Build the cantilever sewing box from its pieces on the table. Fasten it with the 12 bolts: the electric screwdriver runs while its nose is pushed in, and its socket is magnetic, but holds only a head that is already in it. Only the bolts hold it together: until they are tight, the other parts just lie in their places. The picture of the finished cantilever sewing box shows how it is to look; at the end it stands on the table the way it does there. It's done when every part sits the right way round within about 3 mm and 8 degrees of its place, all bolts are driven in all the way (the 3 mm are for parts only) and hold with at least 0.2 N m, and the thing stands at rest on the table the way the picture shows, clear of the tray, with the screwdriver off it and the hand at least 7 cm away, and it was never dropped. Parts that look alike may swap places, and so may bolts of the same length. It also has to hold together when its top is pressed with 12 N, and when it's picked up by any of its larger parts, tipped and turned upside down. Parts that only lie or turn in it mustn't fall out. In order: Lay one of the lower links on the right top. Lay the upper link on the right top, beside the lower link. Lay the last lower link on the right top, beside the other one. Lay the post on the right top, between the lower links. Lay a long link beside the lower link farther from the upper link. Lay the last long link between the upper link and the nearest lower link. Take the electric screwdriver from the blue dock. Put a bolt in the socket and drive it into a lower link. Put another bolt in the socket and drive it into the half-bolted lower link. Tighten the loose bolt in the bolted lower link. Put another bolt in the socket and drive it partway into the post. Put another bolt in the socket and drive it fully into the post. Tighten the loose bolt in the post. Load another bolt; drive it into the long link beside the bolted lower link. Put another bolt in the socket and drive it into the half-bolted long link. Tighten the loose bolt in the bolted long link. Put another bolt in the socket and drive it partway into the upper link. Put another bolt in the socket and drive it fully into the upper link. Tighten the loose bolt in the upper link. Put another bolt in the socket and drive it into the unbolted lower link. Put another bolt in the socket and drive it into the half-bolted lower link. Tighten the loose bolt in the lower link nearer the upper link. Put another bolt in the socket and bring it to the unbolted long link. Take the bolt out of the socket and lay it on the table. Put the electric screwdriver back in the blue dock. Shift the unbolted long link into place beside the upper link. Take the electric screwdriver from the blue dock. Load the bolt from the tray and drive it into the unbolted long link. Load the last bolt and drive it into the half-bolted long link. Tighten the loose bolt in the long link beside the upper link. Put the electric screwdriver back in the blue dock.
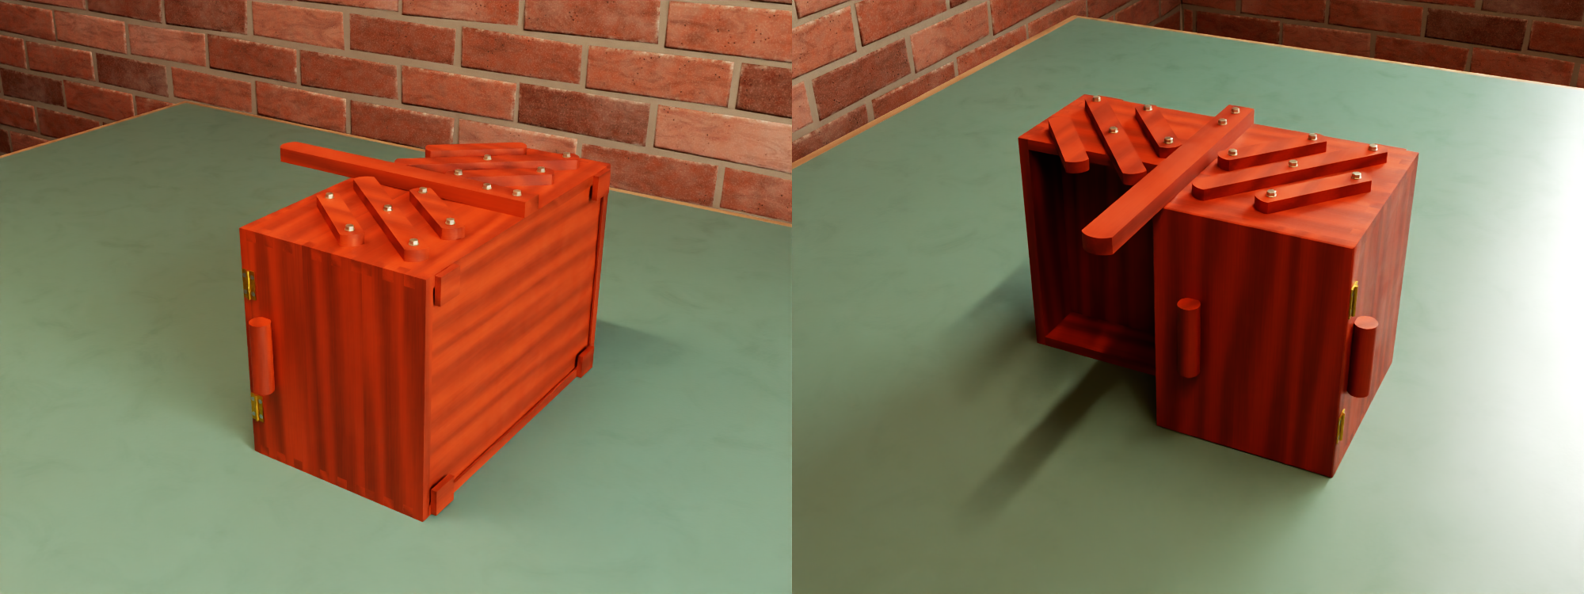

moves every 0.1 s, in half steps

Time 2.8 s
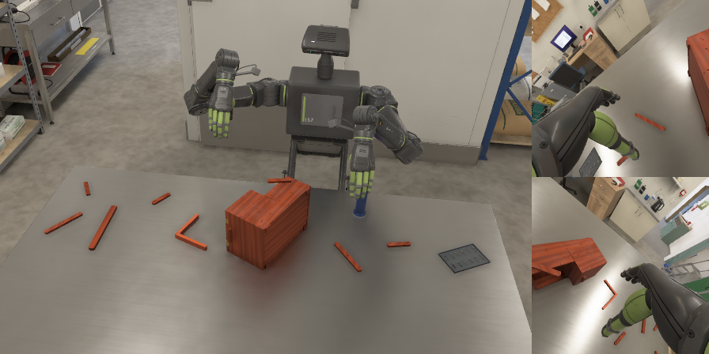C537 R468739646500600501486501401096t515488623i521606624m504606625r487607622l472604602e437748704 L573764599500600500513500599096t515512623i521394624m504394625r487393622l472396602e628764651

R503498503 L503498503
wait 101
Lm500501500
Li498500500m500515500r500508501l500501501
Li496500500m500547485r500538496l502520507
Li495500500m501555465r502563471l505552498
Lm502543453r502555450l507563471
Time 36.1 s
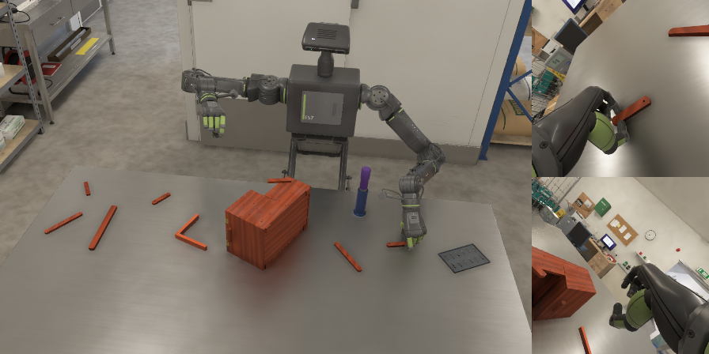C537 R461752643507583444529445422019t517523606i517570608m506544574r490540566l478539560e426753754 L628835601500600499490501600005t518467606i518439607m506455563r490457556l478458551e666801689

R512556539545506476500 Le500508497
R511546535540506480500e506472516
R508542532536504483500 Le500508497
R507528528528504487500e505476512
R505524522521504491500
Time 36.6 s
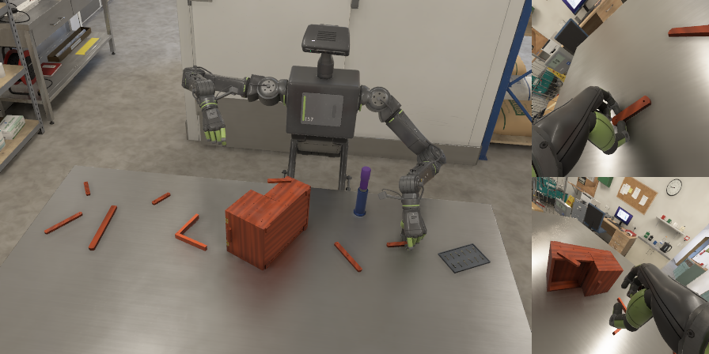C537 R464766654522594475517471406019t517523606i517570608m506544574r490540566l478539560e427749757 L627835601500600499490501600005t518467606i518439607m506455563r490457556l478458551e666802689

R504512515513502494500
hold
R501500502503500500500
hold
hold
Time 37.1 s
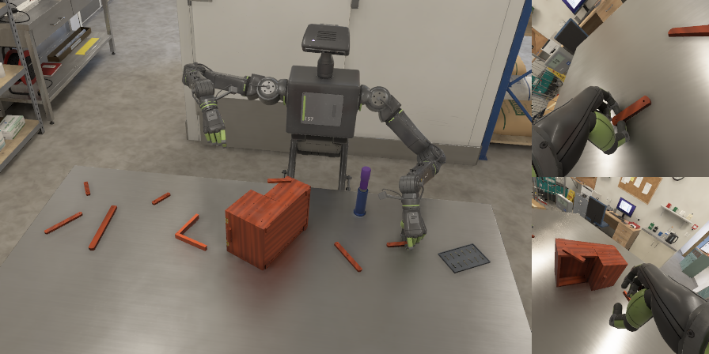C537 R465767656525595481515477404019t517523606i517570608m506544574r490540566l478539560e427748758 L627835601500600499490501600005t518467606i518439607m506455563r490457556l478458551e666801689

hold
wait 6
R508496494497498500500 L501500502
R514490489496496498500 L501498502
R523484481492494496500 L502492499503500500500
R532480473488492495500 L502482499
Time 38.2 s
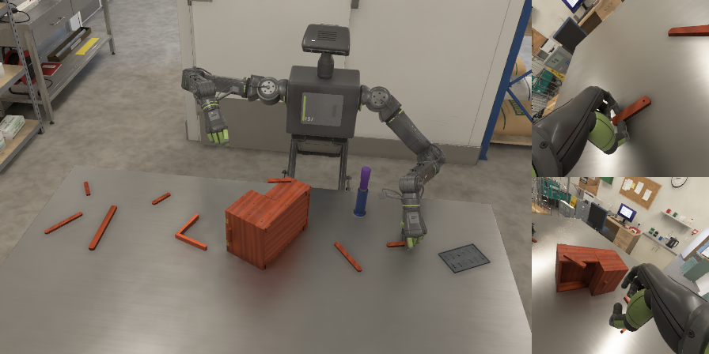C537 R468765653527594478518472406019t517523606i517570608m506544574r490540566l478539560e426751755 L628834601500600500490500600005t518467606i518439607m506455563r490457556l478458551e666801689

R540474467483490496500e493566438 L502456499
R545470463482488494500 L501430502
R548468463482486494500 L495412504501500507500
R549466462479486494500 L491404505501502514500
R549468462481486492500 L480404511502504524500
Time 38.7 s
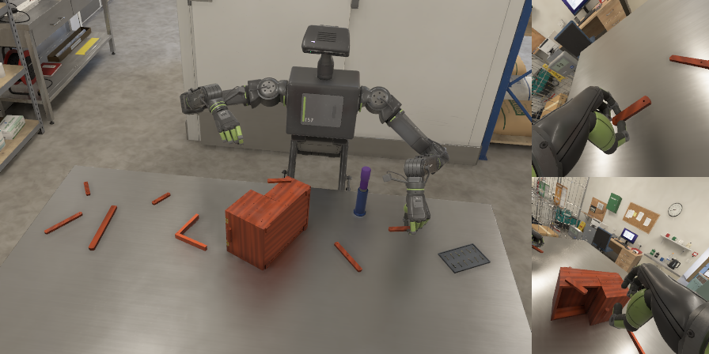C537 R481757642535587466527456414019t517523606i517570608m506544574r490540566l478539560e426767736 L626814602493600501491498600005t518467606i518439607m506455563r490457556l478458551e667796684

R548468461481488492500 L470402514502504534500
R548470461482488494500 L466402515503506541500
R548470461481486495500 L464402517504506543500
R548468463479486494500 L464404519503506541500
R548468463481488492500 L461404519502506543500
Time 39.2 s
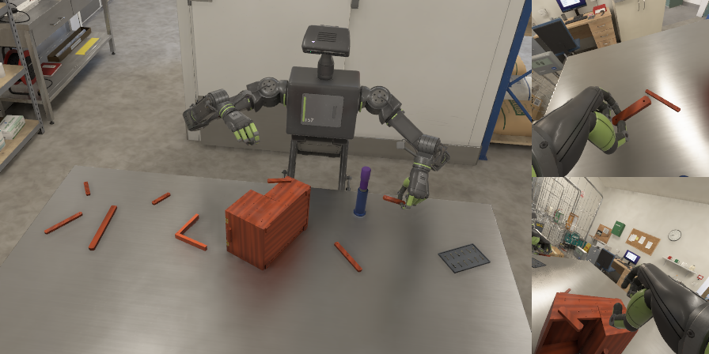C537 R494749630545578457534440427019t517523606i517570608m506544574r490540566l478539560e432775718 L615788606457590505498494600005t518467606i518439607m506455563r490457556l478458551e665792680

R548468463481488492500 L461406519503506544500
R548468463481486492500 L462408516504506543500
R548470461481486492500 L456412519504506543500
R546470462481488492500 L448420522502504543500
R549470462479488494500 L438426525500504544500
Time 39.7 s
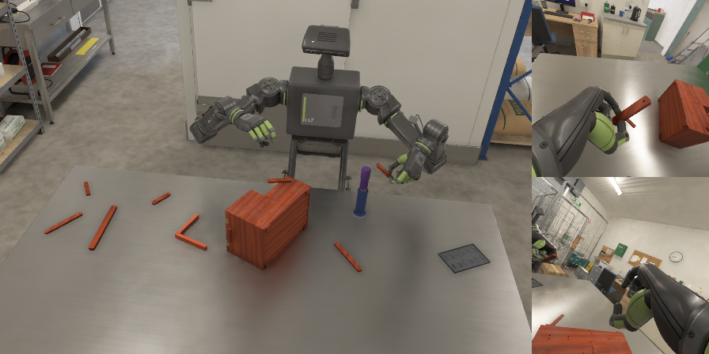C537 R507740619555567450538427443019t517523606i517570608m506544574r490540566l478539560e441779702 L601764611425566510506492599005t518467606i518439607m506455563r490457556l478458551e660791673

R548470463479488494500 L430436529500504544500
R546470462482486494500 L423442532500502544500
R546470462482488494500 L419446533500502544500
R548472463482488494500 L416448533500502544500
R549474468484490493500 L416450533499502543500
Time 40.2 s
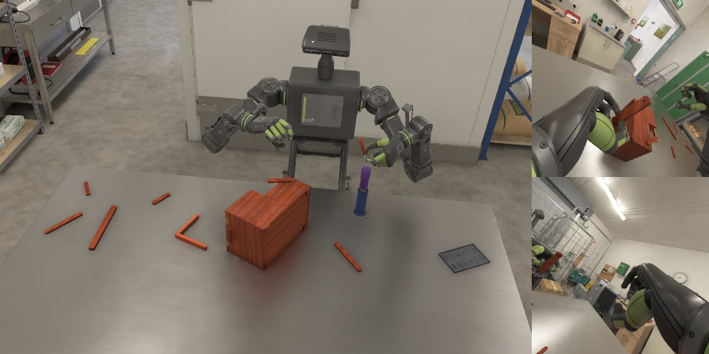C537 R519733609564557448540418460019t517523606i517570608m506544574r490540566l478539560e453780688 L581749619407534512510494599004t518467606i518439607m506455563r490457556l478458551e648799670

R552480472485490494500 L414450534499502543500
R553484477489494496500 L417450535499502543500
R554490484493496498500 L417452535499502540500
R555496491 L417456532499502537500
R550500495499500498500 L424466524500502526500
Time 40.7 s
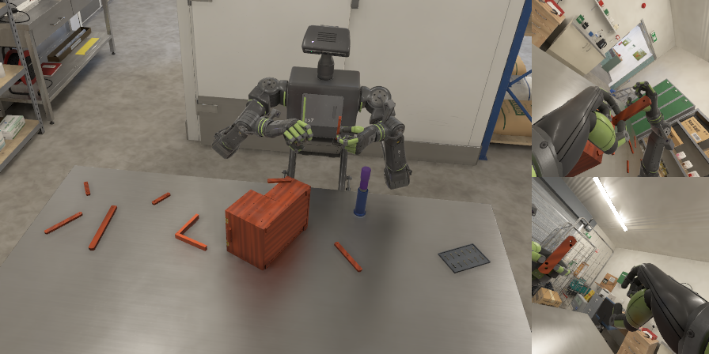C537 R535730602568550447540414469019t517523606i517570608m506544574r490540566l478539560e464780680 L556734628401495514514499599004t518467606i518439607m506455563r490457556l478458551e628807669

R544502497 L432476518500500516500e449504495
R536500499 L448486512e482492494
R526500500 L465494508
R516498500 L481498505t500495498
hold
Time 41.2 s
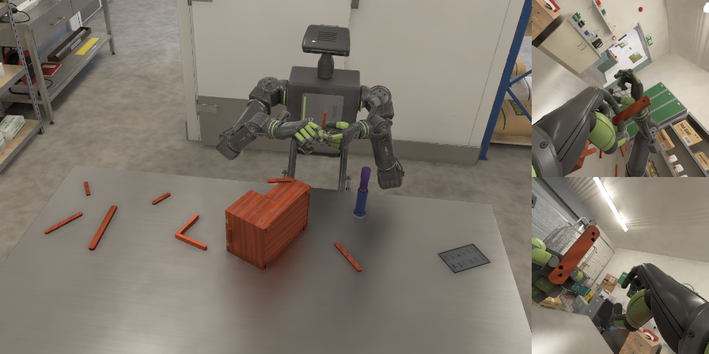C537 R542731601569550447539413469019t517523606i517570608m506544574r490540566l478539560e468780677 L545732630401491514514500599004t518467606i518439607m506455563r490457556l478458551e621807667

R500498503
L501498502
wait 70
R500498503
R485496504 L501498502
R469494507 L504498502
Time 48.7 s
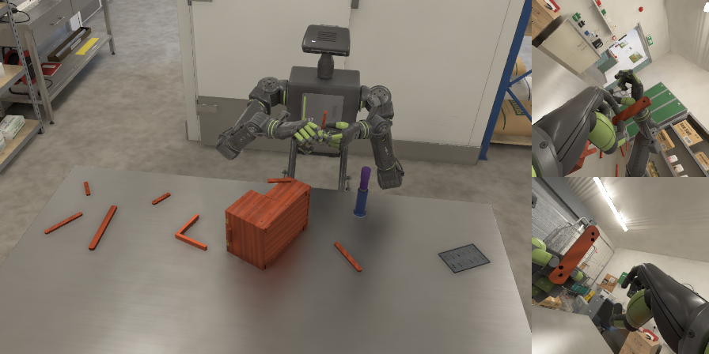C537 R542731601569550447539413469019t517523606i517570608m506544574r490540566l478539560e467780678 L545732630401491513514500599004t518467606i518439607m506455563r490457556l478458551e621807667

R448492509 L504498502
R432492512 L504498502
R413492517501502502500 L507500502
R407494522505504503500 L508500501
R409500534512508508500 L510498502
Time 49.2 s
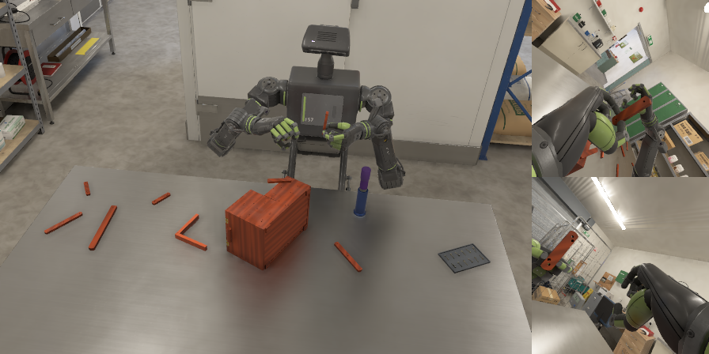C537 R521729605567551446539414467019t517523606i517570608m506544574r490540566l478539560e458780684 L547732630401491513513500599004t518467606i518439607m506455563r490457556l478458551e622807667

R415508547520514512500 L511498501
R425518560527520517500 L511498501
R431526565532524520500 L511498501
R438528567535526520500 L511498501
R440526568536528522500 L511498501
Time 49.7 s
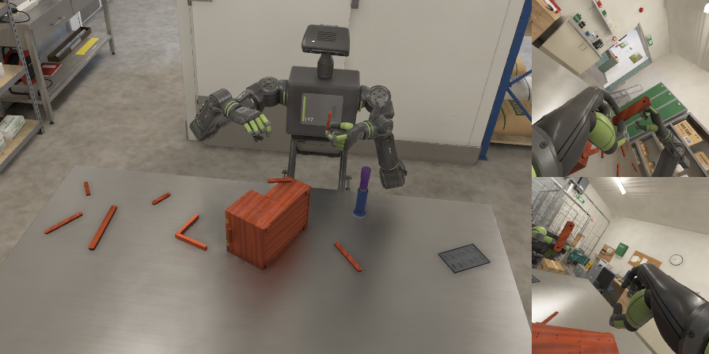C537 R501735618551570450542429443019t517523606i517570608m506544574r490540566l478539560e440773701 L549732629401491513513500599004t518467606i518439607m506455563r490457556l478458551e624807668

R440528568536528522500 L510498500
R440530565536526522500 L510500500
R439530564538526521500 L511500501
R439528564538526521500 L513498500
R440530565538528523500 L513498500
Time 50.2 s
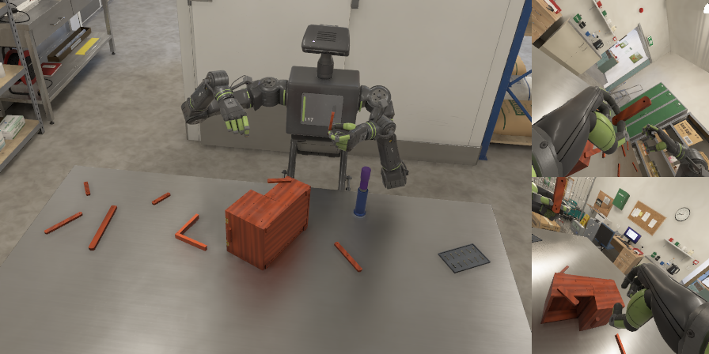C537 R481746639522593472532466412019t517523606i517570608m506544574r490540566l478539560e431764715 L551732629401491513514500599004t518467606i518439607m506455563r490457556l478458551e626807668

R443530563535526523500 L511498501
R448530556532524520500 L510498500
R454526548530520517500 L508498501
R465518536521516513500 L508498501
R476510525515510509500
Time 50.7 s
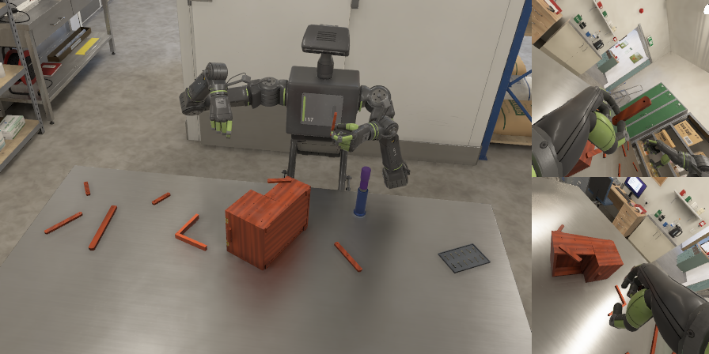C537 R467754654502600496515496401019t517523606i517570608m506544574r490540566l478539560e428759722 L553732629401491513514500599004t518467606i518439607m506455563r490457556l478458551e627807669

R490504513509504505500
hold
hold
hold
hold
hold
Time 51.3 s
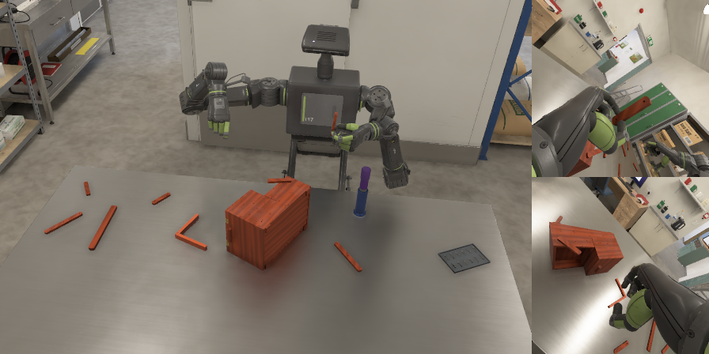C537 R465754655500600500513500401019t517523606i517570608m506544574r490540566l478539560e429759722 L554732629401491513514500599004t518467606i518439607m506455563r490457556l478458551e627807669

hold
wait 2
L504486502
L504470502
L501450502
L501434502
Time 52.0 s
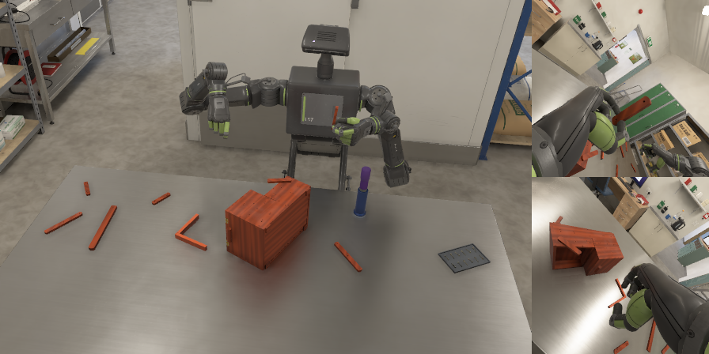C537 R465754655500600500513500401019t517523606i517570608m506544574r490540566l478539560e429759722 L554727629401491514514500599004t518467606i518439607m506455563r490457556l478458551e627803665

L503418503
L503408503
L501404502
L501402502
L503402503
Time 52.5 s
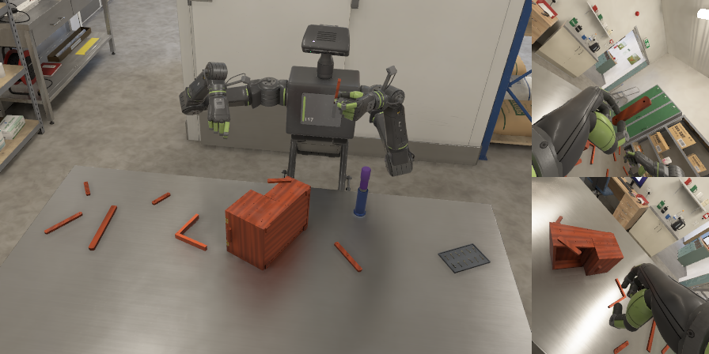C537 R465755655500600500513500401019t517523606i517570608m506544574r490540566l478539560e429759722 L553700628401492514514500599004t518467606i518439607m506455563r490457556l478458551e624781654

L505402503
L504400502t500494498
L503404500
L503404500
L503404503i501506497
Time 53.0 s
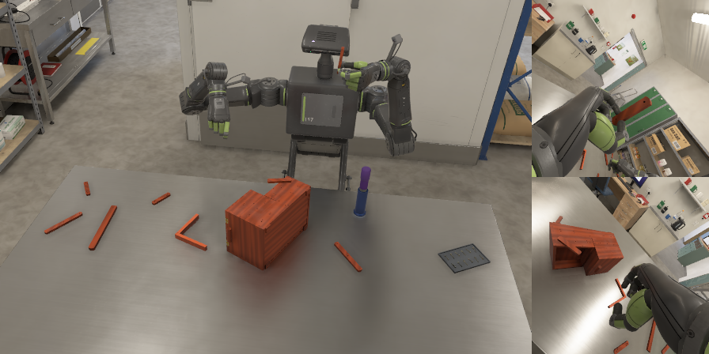C537 R465755655500600500513500401019t517523606i517570608m506544574r490540566l478539560e429759722 L554674628401492514514500599004t517466606i518439607m506455563r490457556l478458551e620756650

L502410506
L504422505e510422512
L505440503
L507458502
L503478500
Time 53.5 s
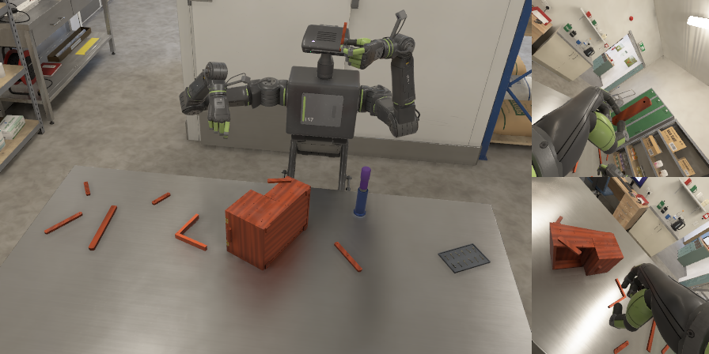C537 R465754655500600500513500401019t517523606i517570608m506544574r490540566l478539560e429759722 L554658629401492514514500599004t517466606i518439607m506455563r490457556l478458551e620738653

L501490502
hold
hold
hold
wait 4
B500496500
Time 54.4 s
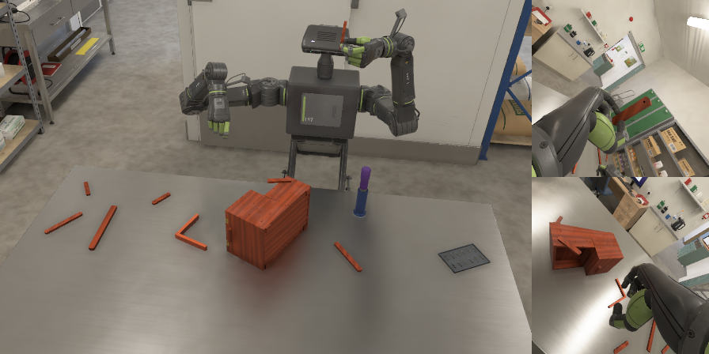C537 R465754655500600500513500401019t517523606i517570608m506544574r490540566l478539560e429759722 L554657629401491513514500599004t517466606i518439607m506455563r490457556l478458551e620737653

L504498502 B500490500
B500483500
B500477500
B501472500
B501466501
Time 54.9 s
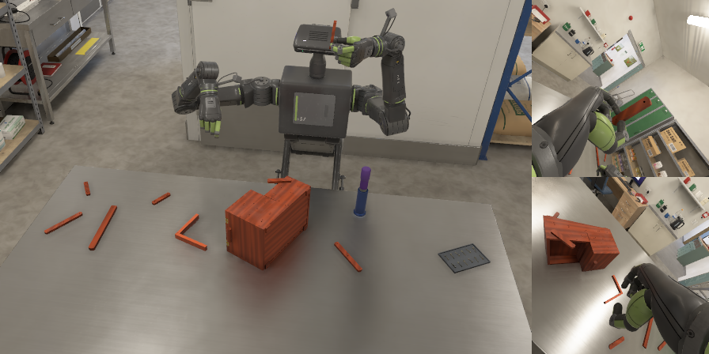C537 R456754656500600500513500401019t517523606i517570608m506544574r490540566l478539560e419759723 L544657630401491513514500599004t517466606i518439607m506455563r490457556l478458551e610737654

B501461501
B500456501
B500452500
B501447500
L498498504 B501443500
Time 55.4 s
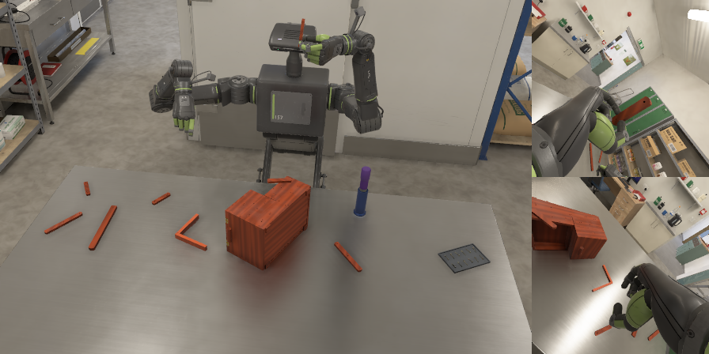C537 R432754659500600500513500401019t517523606i517570608m506544574r490540566l478539560e394759726 L521657633401491513513500599004t517466606i518439607m506455563r490457556l478458551e586737657

B501441501
B501439501
B501438500
B501435500
B501434501
